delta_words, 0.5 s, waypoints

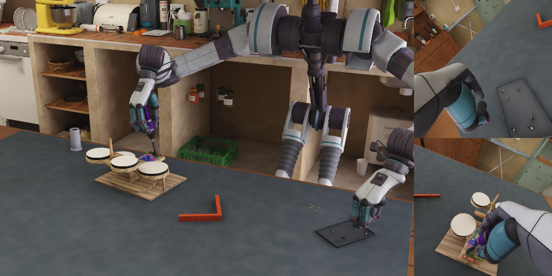R -202 596 1625, 21 98 3, -58 15 -80, 25, tips 24 37 153, 33 80 154, 10 83 153. L 443 717 1159, 0 100 0, 78 0 63, 0, tips 24 -44 134, 27 -72 136, 9 -54 93. Base. Camera 1547, 0 37 93, 100 0 0

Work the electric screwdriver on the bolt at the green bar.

R up 4 away 2 tipnear 4 ccw 17 close 14t500526491i499491498m499484493 L right 1 tipaway 0t500500500i500500500m500500500 B500500500
